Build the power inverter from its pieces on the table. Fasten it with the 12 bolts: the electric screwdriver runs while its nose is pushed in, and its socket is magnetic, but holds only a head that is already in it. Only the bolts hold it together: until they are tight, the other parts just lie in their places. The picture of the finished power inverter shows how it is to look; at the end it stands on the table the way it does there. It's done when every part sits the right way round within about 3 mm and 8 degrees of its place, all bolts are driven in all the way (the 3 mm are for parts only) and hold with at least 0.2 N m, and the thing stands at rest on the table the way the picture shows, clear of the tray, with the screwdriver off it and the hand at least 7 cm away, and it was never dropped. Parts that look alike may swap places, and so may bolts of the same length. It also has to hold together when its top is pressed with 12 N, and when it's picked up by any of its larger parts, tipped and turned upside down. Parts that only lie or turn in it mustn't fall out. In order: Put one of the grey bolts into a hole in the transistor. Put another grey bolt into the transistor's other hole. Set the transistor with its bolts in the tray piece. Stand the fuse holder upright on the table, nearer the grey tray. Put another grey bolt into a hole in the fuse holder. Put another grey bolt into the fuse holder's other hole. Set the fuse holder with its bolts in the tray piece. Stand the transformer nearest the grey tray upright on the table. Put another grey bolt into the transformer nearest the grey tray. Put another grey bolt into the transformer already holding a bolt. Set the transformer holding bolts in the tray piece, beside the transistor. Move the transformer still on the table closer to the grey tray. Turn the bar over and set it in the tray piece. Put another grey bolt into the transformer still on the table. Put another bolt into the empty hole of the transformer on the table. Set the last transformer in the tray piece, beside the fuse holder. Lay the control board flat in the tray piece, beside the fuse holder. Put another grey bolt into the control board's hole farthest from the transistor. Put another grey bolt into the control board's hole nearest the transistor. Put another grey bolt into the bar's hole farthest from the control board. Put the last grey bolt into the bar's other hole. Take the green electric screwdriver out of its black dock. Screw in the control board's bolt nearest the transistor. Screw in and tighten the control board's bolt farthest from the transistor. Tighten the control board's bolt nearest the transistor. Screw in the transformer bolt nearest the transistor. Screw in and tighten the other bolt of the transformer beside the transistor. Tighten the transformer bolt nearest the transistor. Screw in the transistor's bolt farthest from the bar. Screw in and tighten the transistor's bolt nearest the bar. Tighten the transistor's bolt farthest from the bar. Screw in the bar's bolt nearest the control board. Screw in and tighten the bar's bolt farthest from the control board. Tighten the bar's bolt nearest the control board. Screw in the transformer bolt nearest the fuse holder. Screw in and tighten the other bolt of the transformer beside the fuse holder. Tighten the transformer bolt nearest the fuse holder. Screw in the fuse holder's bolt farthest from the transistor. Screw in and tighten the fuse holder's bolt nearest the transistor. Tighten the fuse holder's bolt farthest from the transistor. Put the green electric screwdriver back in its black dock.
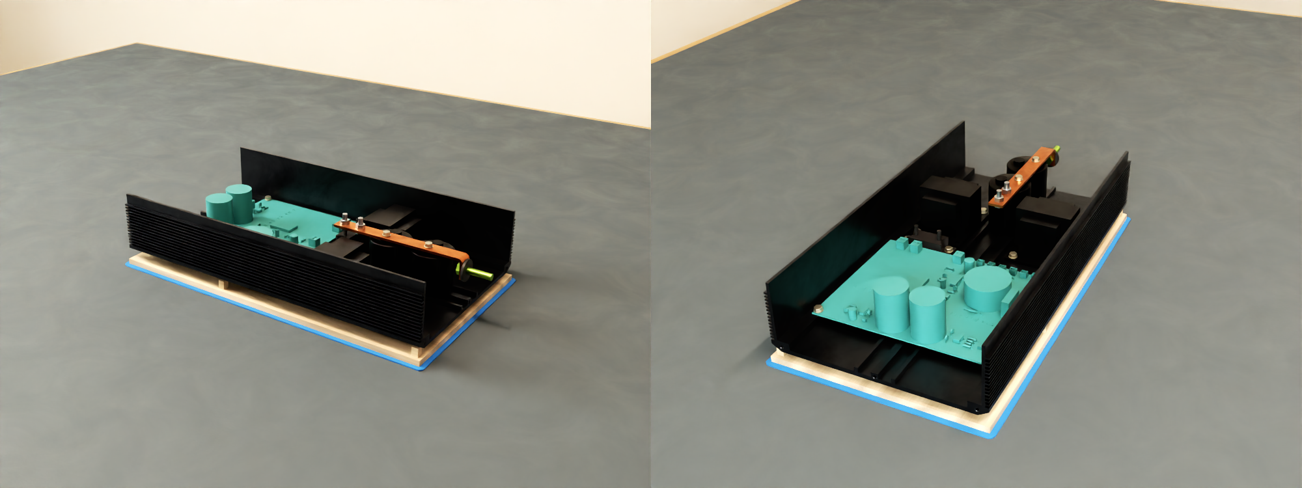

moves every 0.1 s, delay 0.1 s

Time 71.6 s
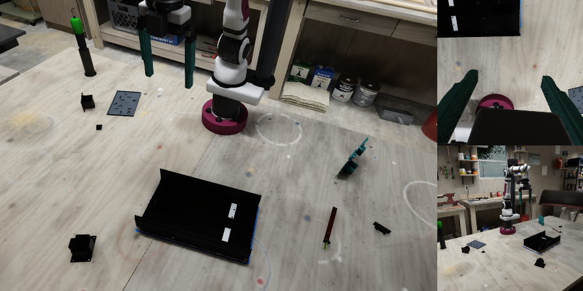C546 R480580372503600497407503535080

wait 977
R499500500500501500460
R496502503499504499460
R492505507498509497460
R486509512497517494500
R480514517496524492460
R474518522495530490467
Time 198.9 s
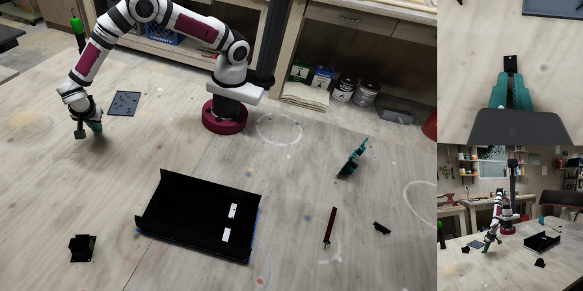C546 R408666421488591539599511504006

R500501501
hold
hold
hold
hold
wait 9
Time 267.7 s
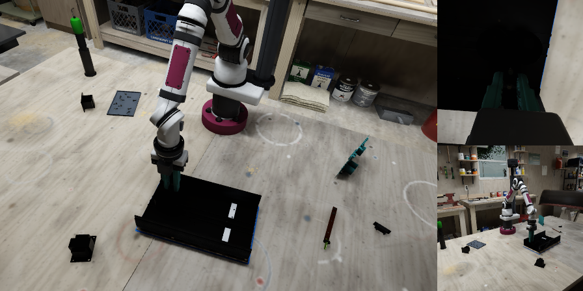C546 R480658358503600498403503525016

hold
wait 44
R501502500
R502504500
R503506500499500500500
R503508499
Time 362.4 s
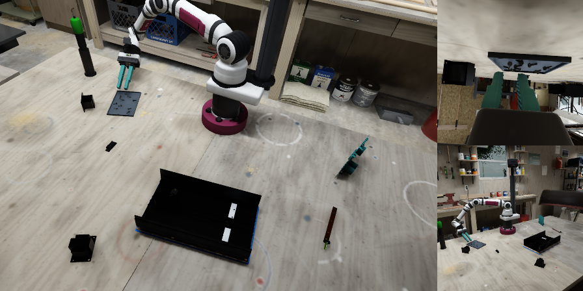C546 R416661475487549414599502486016

R500503494
R499505492
R498506491
R498506491
R498506492
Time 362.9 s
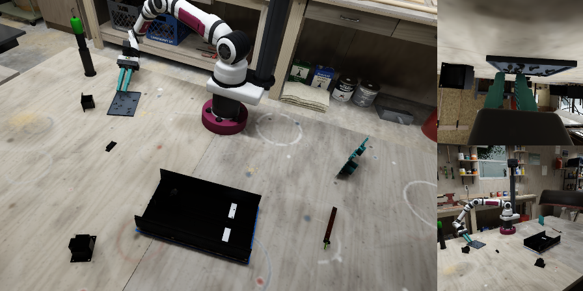C546 R415663472487549414599502486013

R499505494
R500504496
R500503498
hold
hold
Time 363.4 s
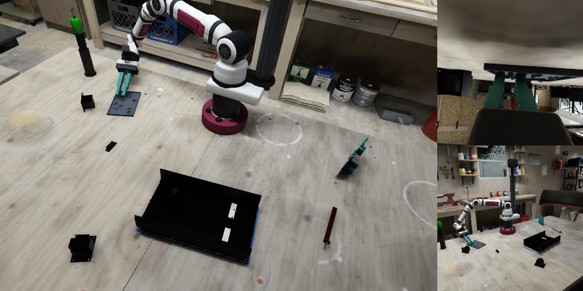C546 R415666469487549414599502486013

R499500500500500500487
hold
hold
hold
hold
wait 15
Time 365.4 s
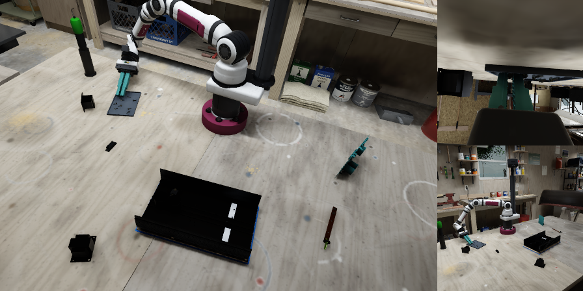C546 R415666469487549414599502486006

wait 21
R500498499
R500496499
R499493496502499497500
R498490489506497494500
R496488479511496489500
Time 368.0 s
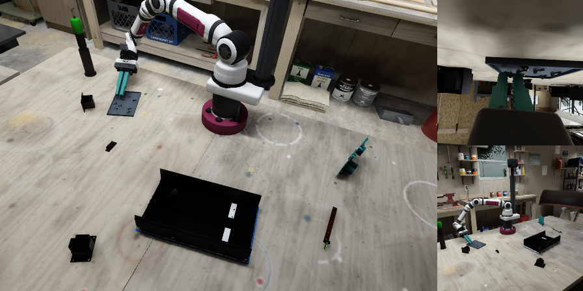C546 R414663467490552415599498487006

R494488469517494484500
R494489461522494482500
R495491457526495483500
R497493455528496484500
R499494453529497487500
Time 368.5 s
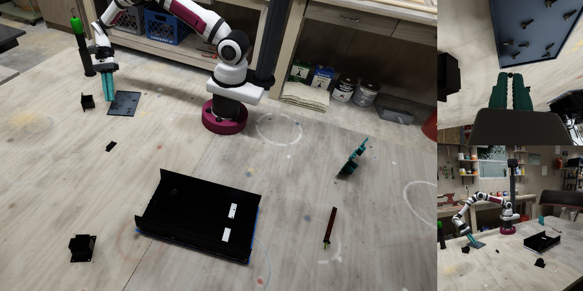C546 R411658446518581444595472490006

R501496453530498491500
R503498454530499494500
R505500455530500497500
R507502454531501501500
R509504454531501505500
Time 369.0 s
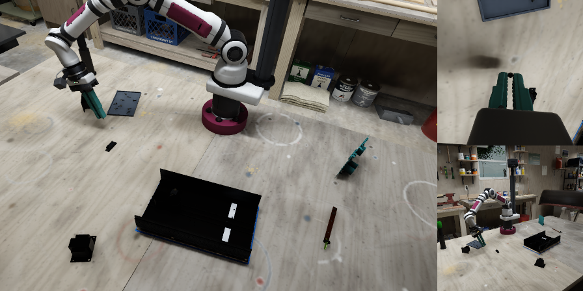C546 R413657421528596496593472474006

R511505455530501508500
R512506458528501511500
R513507463525501513500
R512507471519500512500
R509505481512500508500
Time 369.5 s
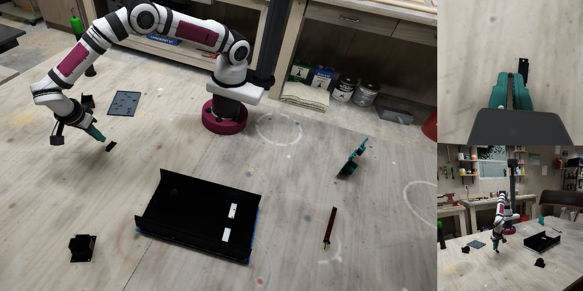C546 R419660400511590543594504467006

R506503490507500505500
R503502496
hold
hold
hold
